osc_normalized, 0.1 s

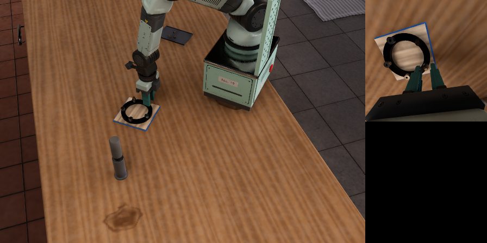R 273 241 810, 2 0 -100, 2 -100 0, 24. Camera -339 1163 1928, 30 -59 -75, -89 -45 0

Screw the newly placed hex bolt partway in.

[-0.001, 0.000, 0.000, 0.003, -0.014, 0.000, 0.57]
